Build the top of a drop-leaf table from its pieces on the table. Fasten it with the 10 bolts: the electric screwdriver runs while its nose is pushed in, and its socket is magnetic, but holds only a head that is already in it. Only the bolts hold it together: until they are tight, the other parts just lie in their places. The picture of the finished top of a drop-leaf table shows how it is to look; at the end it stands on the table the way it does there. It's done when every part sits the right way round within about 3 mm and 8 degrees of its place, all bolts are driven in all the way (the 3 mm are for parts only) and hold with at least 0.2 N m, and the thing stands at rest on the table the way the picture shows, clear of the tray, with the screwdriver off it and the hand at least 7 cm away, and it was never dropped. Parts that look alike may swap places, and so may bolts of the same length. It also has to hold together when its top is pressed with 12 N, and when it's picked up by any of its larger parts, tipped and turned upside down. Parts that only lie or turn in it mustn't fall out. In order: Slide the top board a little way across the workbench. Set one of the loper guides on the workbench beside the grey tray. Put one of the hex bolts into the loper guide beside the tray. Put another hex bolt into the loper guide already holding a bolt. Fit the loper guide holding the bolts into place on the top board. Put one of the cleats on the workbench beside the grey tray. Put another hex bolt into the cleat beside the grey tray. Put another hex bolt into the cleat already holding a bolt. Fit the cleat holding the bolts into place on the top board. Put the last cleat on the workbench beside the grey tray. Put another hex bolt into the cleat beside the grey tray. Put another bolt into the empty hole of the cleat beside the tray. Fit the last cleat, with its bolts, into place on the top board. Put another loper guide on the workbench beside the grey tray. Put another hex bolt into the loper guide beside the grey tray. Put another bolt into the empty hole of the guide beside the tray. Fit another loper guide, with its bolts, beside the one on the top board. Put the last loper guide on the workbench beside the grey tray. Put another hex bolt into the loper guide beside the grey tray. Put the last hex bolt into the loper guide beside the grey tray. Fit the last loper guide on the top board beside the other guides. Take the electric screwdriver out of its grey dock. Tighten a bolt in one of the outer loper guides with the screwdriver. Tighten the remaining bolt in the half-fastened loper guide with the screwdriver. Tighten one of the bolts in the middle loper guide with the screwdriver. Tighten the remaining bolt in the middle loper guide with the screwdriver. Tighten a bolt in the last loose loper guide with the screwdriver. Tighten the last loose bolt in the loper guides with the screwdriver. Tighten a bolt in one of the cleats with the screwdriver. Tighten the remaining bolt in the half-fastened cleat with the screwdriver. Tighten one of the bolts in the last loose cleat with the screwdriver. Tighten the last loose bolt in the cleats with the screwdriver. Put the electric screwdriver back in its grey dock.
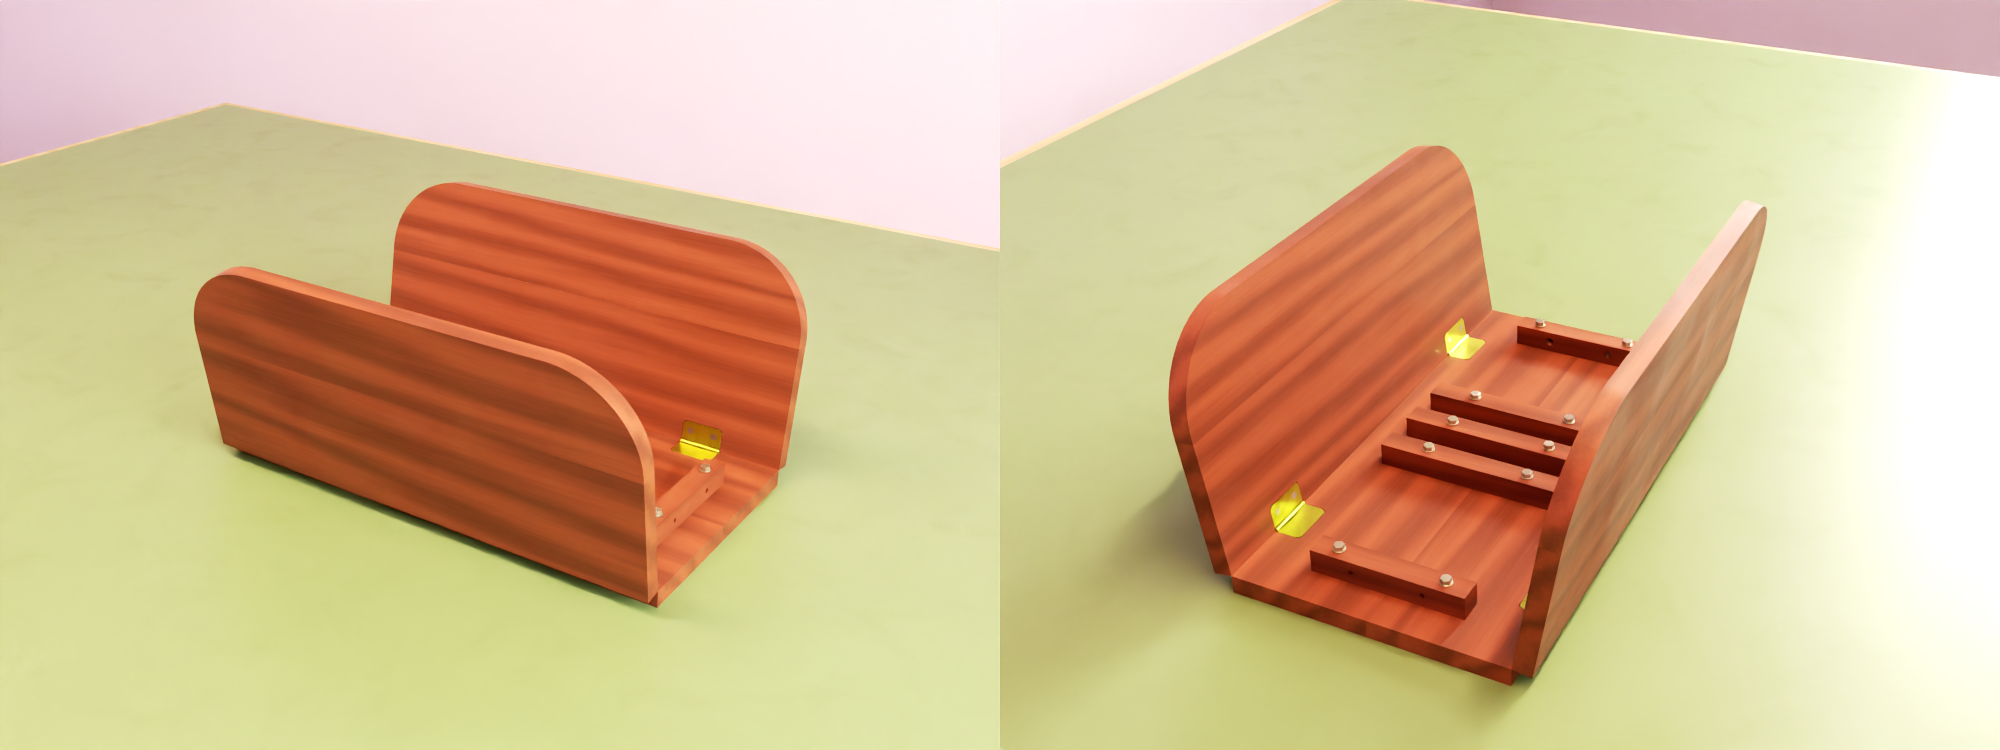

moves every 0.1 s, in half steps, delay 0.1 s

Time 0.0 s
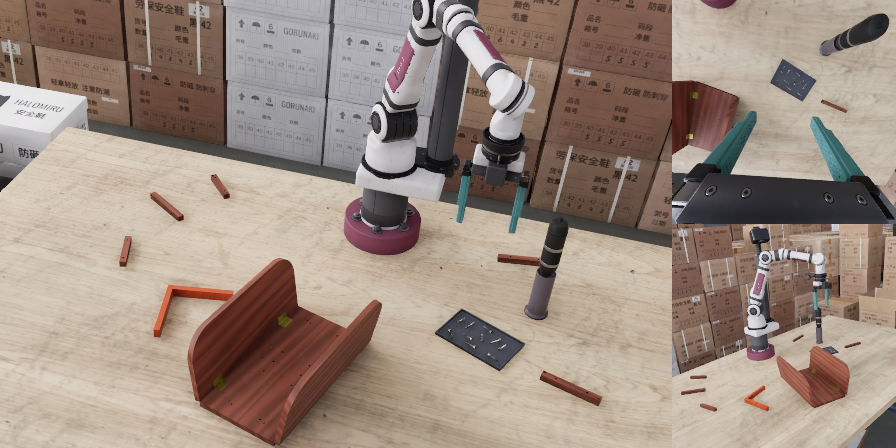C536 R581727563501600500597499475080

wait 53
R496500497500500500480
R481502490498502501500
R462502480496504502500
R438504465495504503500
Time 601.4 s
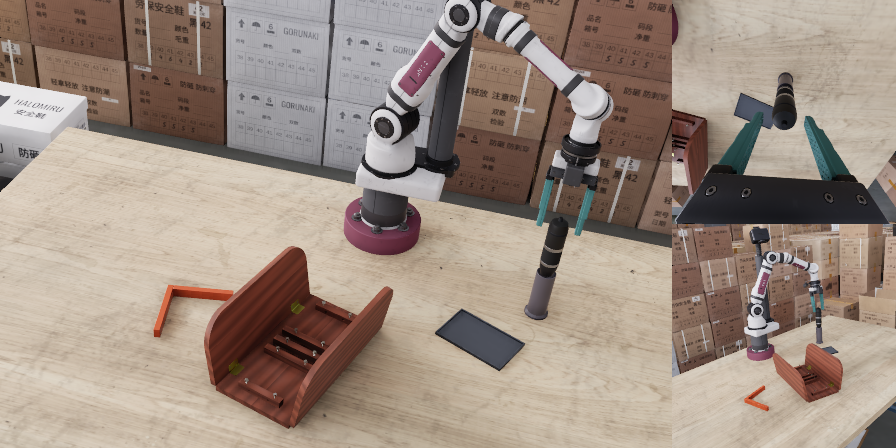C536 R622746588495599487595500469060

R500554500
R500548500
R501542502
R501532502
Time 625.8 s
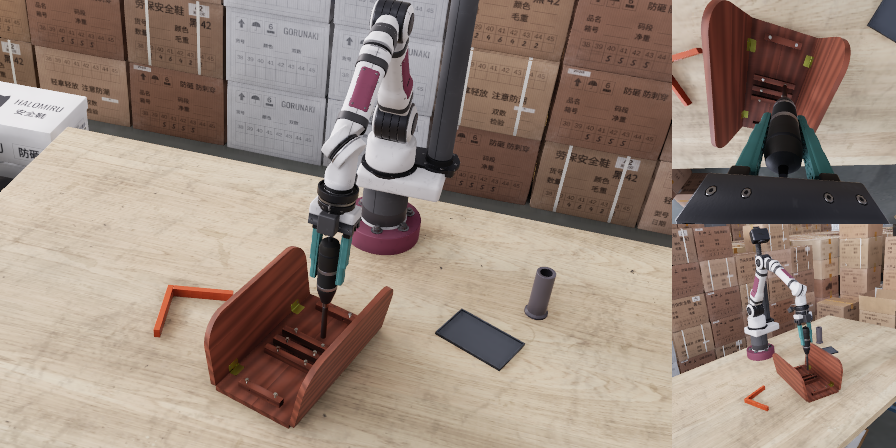C536 R512752551496599488593499462038

R461498525
R461500525
R465502523
R473504517
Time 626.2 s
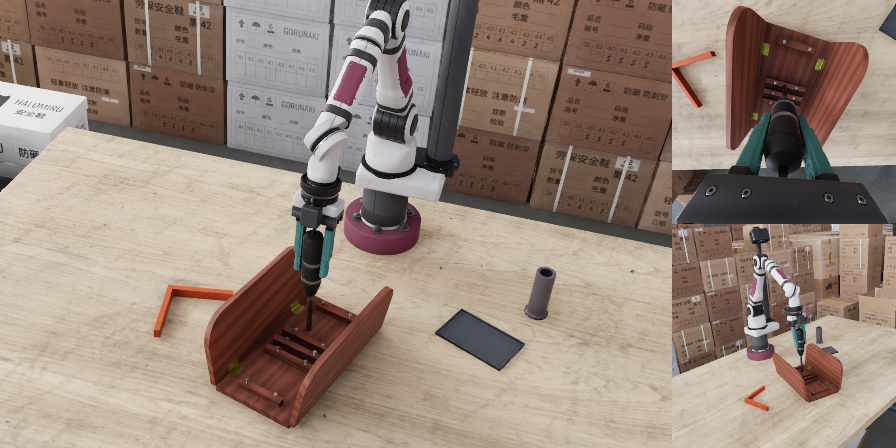C536 R505752555496599487593499462038

R480506513
R490504507
R496502502
R500500500498502501500
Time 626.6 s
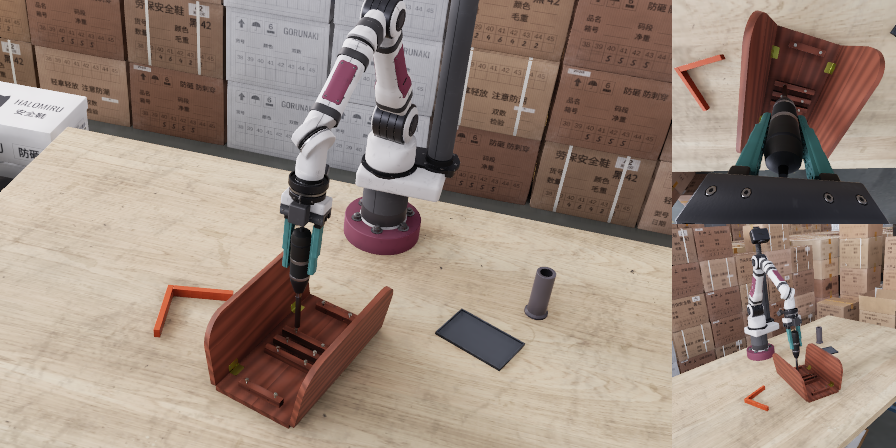C536 R500753558496599488593499462038

R500500500
R500500500500500500500
hold
hold
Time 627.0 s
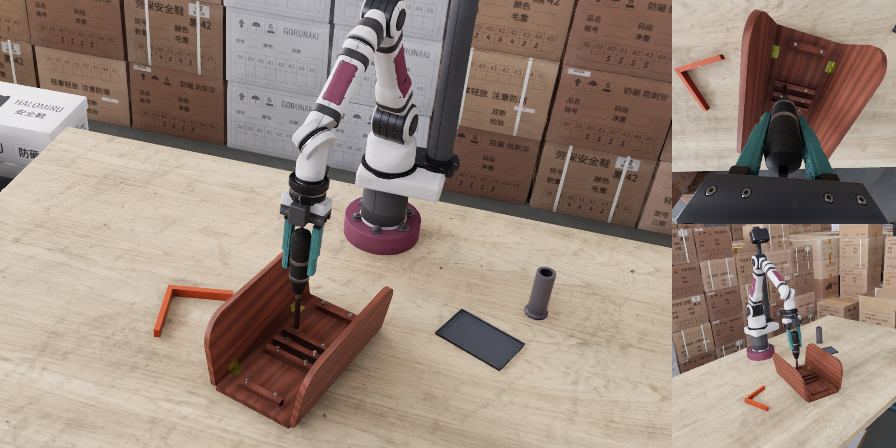C536 R500753558495599487592499461038

R500496500
hold
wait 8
R500502500
R500504500
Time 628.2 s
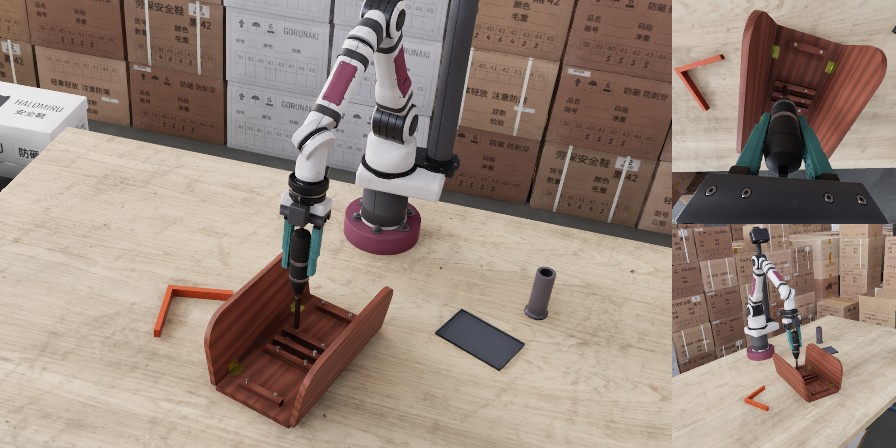C536 R500754558495599487592500462038

R500506500
R500504500
R500506500
hold
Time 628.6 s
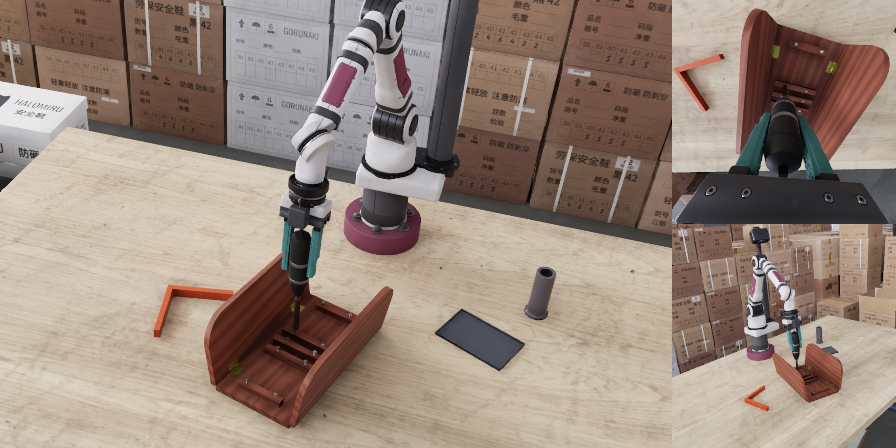C536 R500755558495599487592500462038

hold
hold
hold
hold
hold
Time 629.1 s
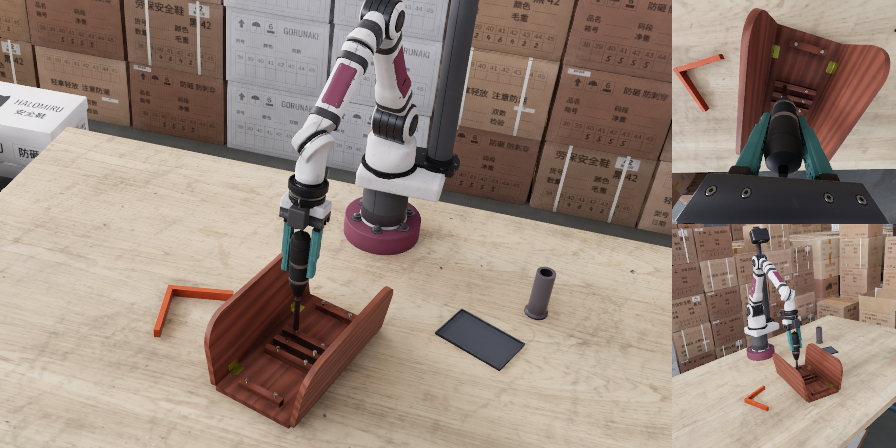C536 R500755558495599487592500462038

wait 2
R500506500
hold
R502504499
hold
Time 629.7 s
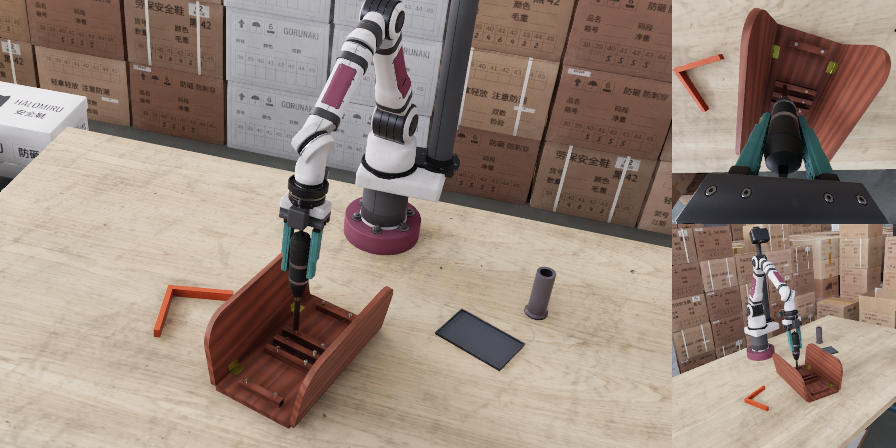C536 R500755558495599487592500462038

hold
hold
R500502500
R500504500
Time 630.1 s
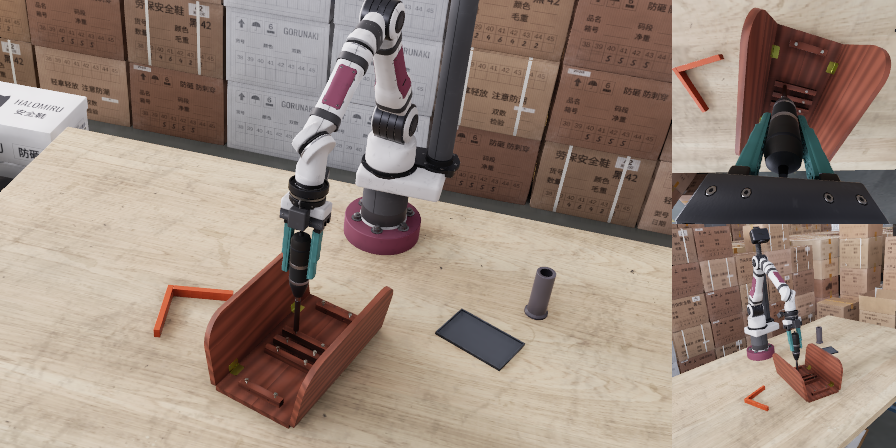C536 R500755558495599488592500462038

hold
hold
hold
R500504500
hold
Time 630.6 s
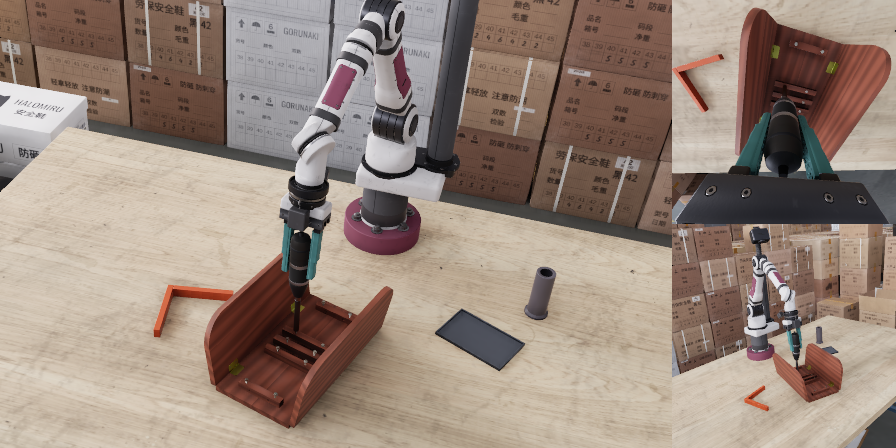C536 R500755558495599487592500462038

hold
hold
hold
hold
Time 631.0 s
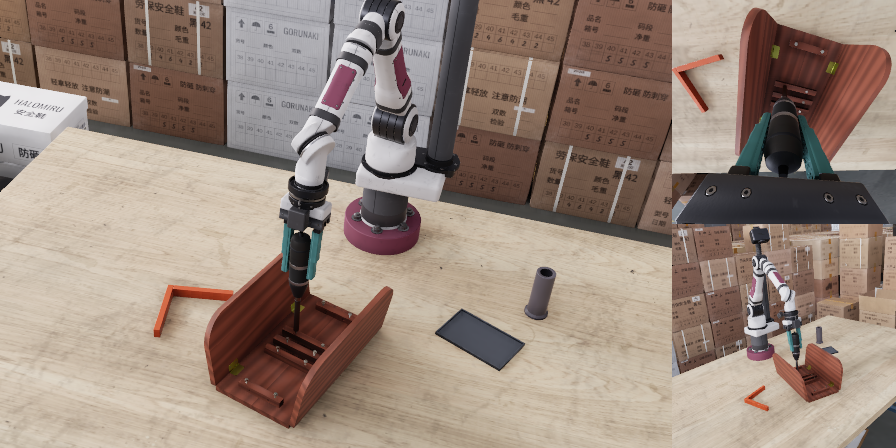C536 R500755558495599488592500462038

R500504500
hold
hold
R500504500
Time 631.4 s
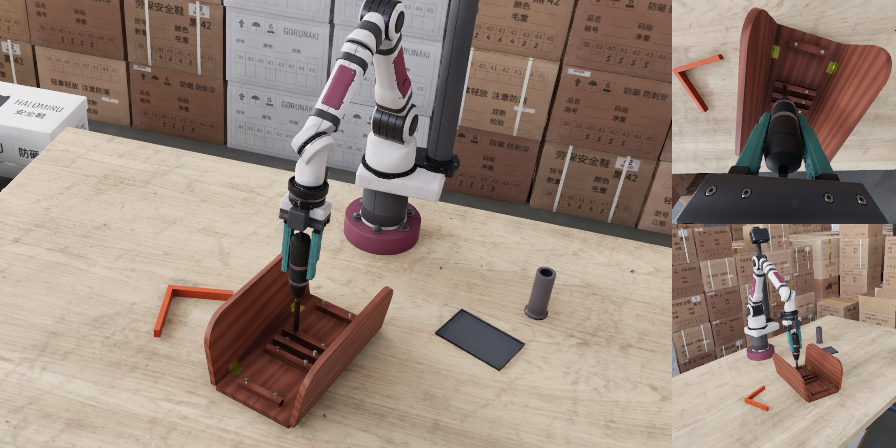C536 R500756558495599487592500462038

hold
R500504500
hold
hold
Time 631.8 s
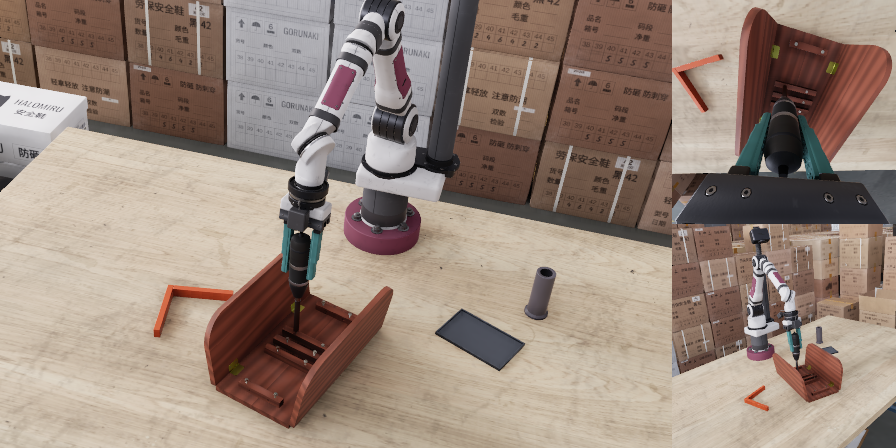C536 R500756558495599487592500462038

hold
hold
hold
R500506500
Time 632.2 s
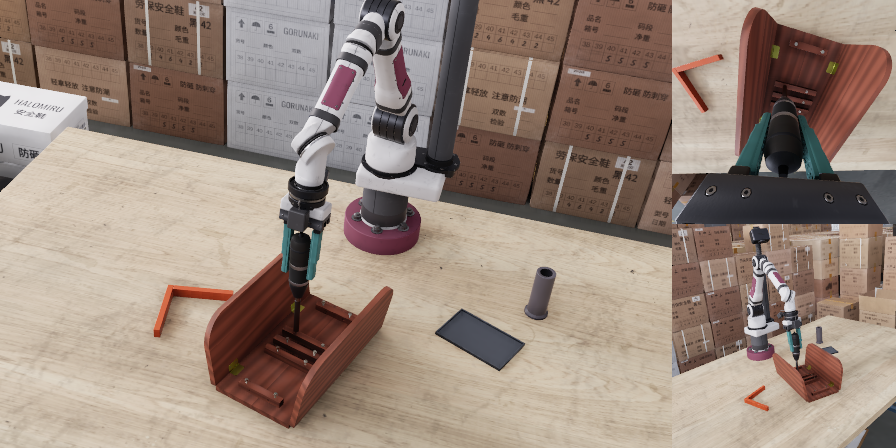C536 R500756558495599487592500462038

hold
hold
hold
hold
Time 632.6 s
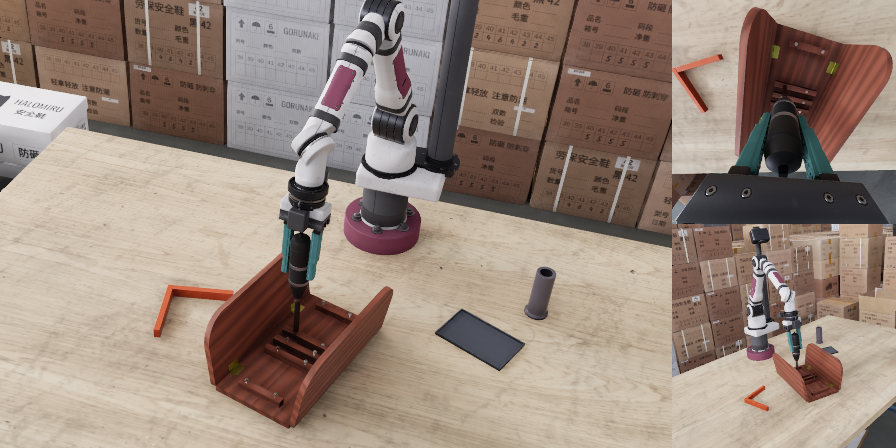C536 R500756558495599487592500462038

hold
hold
hold
hold
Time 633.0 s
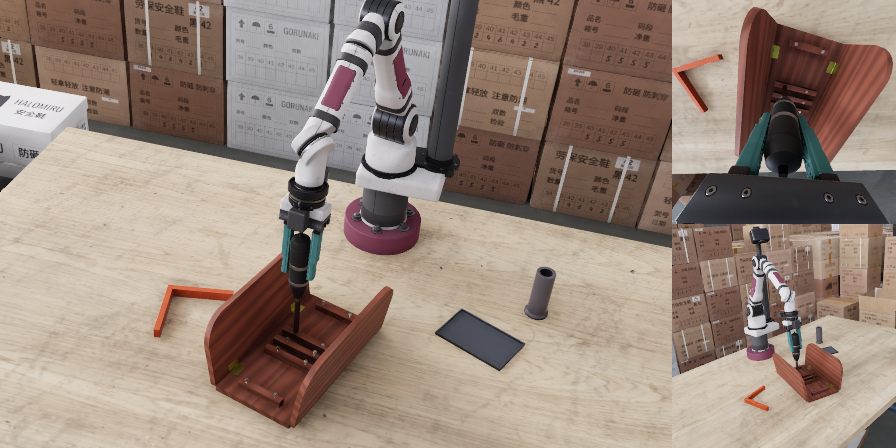C536 R500756558495599487592500462038

hold
hold
R500502500
hold
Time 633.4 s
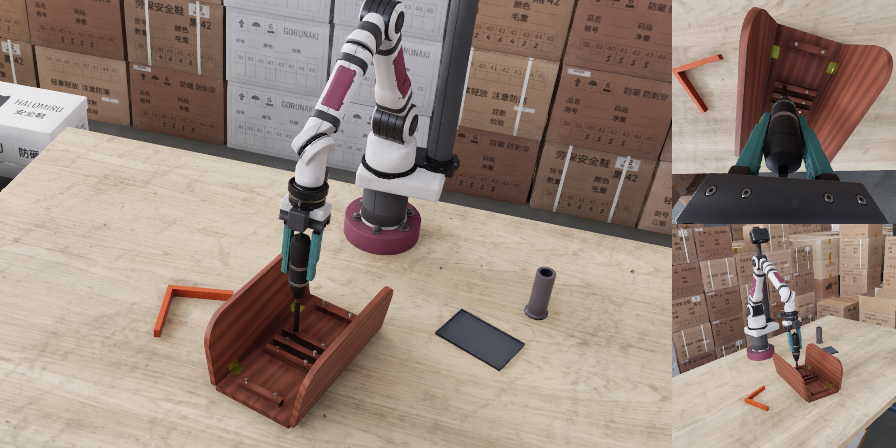C536 R500756558495599487592500462038

R500504500
hold
hold
R501506497
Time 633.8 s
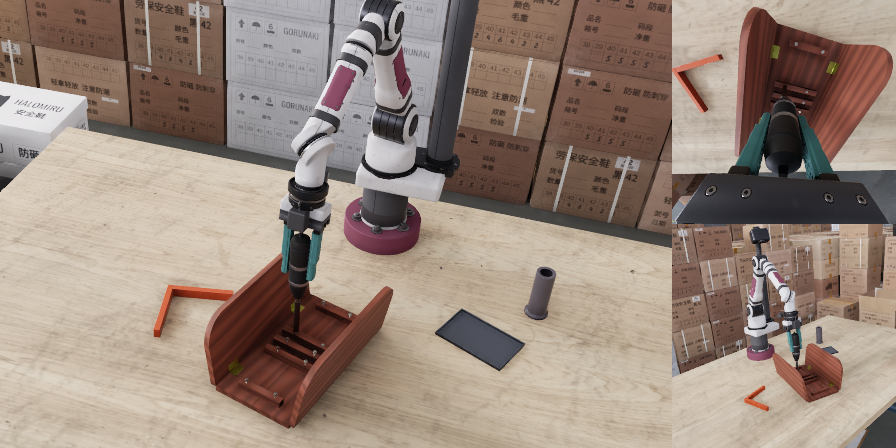C536 R500756558495599487592500462038

hold
R502504499
R503504501
R504504503
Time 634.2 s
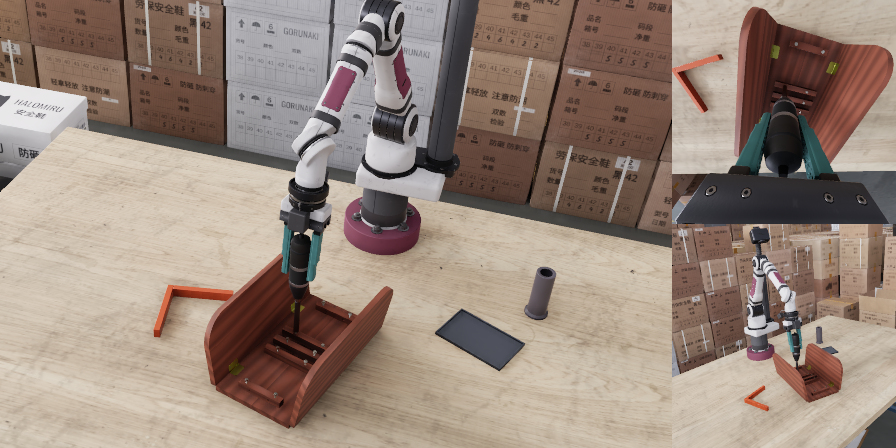C536 R500756558495599488592500462038

R502506504
hold
R498504501
R498504501
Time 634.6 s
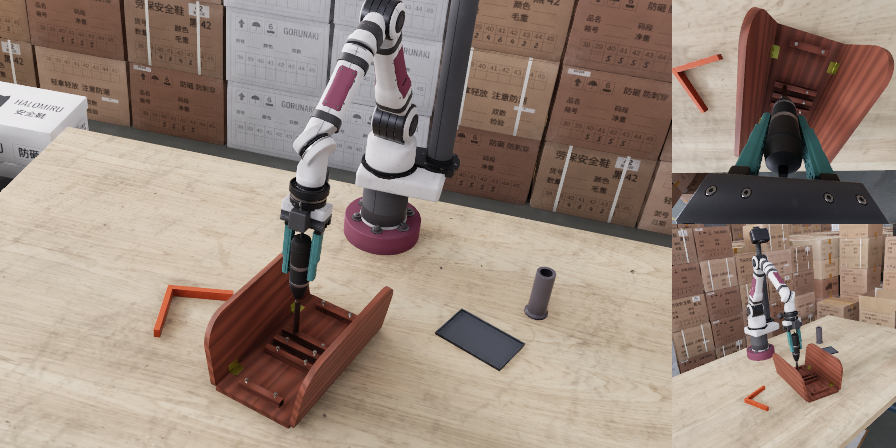C536 R500756558495599487592500462038

R497506499
hold
R499504498
R501504497
